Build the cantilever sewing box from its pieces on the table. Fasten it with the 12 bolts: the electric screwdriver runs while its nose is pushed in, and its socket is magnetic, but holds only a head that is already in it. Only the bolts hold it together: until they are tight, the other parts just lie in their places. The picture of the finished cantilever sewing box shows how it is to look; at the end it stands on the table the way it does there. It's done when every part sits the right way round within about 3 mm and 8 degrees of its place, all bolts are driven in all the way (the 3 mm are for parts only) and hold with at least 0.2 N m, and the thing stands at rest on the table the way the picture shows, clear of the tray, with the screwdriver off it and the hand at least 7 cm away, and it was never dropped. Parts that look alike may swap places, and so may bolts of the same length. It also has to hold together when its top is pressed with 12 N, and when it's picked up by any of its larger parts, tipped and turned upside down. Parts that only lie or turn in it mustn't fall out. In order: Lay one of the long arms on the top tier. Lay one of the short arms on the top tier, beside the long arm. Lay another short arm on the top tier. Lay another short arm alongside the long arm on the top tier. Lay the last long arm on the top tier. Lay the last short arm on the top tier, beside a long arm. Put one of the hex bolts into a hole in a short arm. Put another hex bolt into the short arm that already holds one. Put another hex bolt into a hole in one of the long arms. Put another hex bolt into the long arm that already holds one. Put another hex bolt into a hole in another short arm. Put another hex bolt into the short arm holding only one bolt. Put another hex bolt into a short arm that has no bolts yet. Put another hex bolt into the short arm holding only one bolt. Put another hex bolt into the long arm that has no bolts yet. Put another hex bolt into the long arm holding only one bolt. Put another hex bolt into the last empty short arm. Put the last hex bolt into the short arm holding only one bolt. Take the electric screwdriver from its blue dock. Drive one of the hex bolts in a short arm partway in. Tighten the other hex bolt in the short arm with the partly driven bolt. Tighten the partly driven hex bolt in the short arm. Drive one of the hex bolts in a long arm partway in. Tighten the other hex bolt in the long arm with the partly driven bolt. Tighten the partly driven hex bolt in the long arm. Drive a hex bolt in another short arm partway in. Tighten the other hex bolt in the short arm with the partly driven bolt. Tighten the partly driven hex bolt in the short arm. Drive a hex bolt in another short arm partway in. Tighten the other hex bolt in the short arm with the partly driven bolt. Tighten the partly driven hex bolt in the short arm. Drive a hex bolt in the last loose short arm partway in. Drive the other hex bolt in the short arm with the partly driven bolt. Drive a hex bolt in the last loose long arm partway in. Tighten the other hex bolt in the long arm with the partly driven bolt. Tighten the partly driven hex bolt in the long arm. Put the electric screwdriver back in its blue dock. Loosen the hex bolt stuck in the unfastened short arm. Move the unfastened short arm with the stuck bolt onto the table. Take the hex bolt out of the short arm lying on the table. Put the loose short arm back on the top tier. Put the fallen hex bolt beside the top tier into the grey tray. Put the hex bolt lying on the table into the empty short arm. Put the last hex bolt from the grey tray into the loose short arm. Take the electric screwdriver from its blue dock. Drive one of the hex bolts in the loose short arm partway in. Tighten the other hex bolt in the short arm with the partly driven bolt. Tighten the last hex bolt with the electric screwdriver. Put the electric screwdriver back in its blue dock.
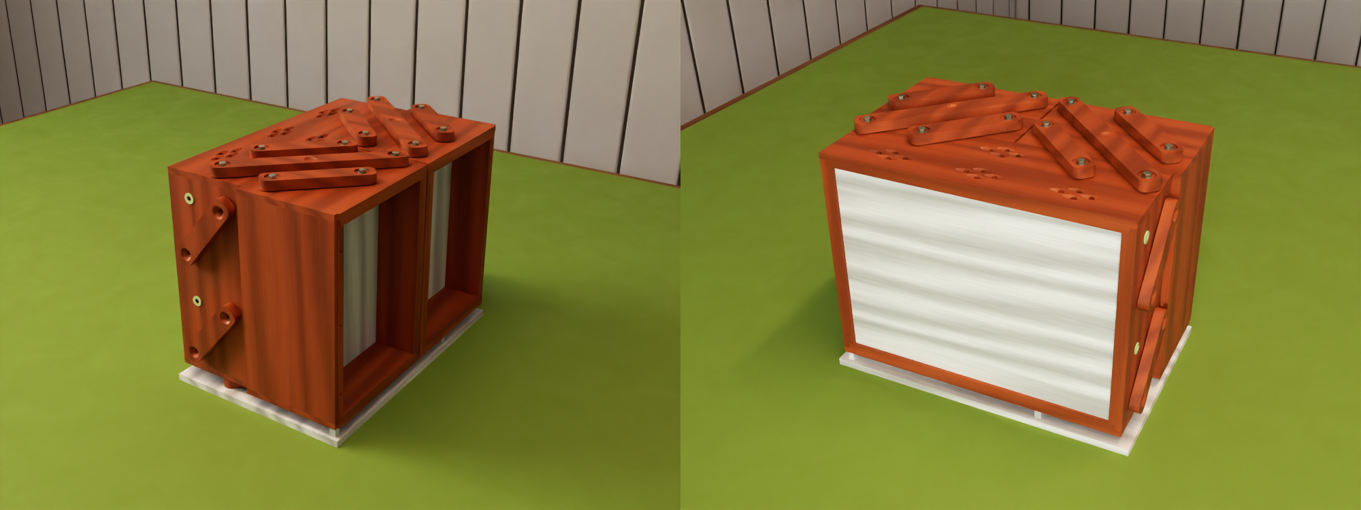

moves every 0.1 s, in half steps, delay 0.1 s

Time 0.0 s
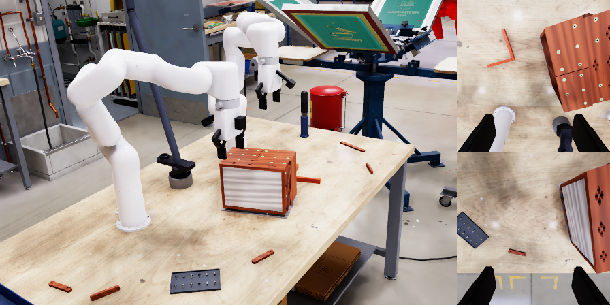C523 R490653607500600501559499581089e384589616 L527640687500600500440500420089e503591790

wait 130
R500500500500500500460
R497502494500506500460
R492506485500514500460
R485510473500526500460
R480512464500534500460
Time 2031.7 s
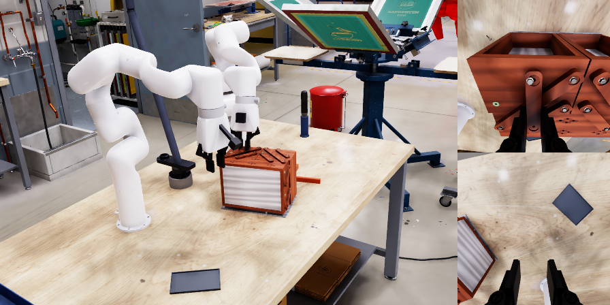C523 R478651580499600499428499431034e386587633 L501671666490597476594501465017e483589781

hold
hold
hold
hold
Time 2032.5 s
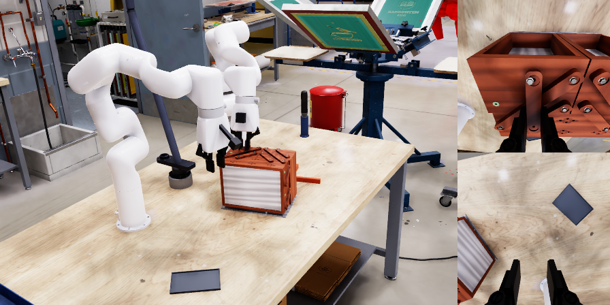C523 R478651580499600499428499431034e386587633 L501671666490597476594501465017e483589781

hold
hold
hold
hold
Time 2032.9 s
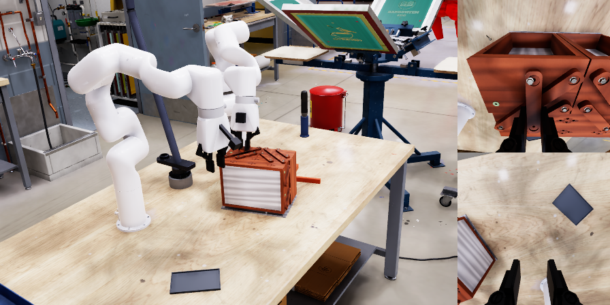C523 R478651580499600499428499431034e386587633 L501671666490597476594501465017e483589781

hold
hold
hold
hold
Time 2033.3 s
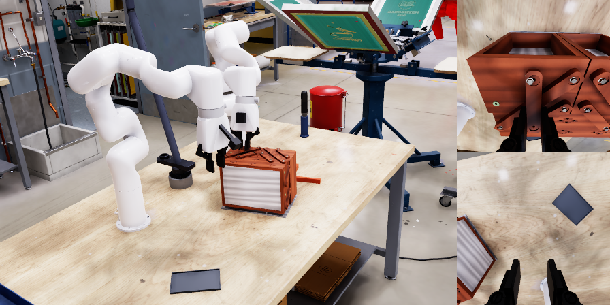C523 R478651580499600499428499431034e386587633 L501671666490597476594501465017e483589781

hold
hold
hold
hold
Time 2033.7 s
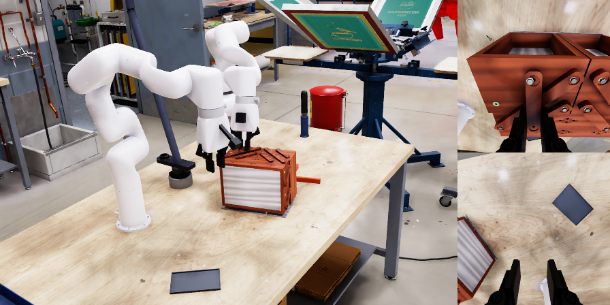C523 R478651580499600499428499431034e386587633 L501671666490597476594501465017e483589781

hold
hold
L500498500
hold
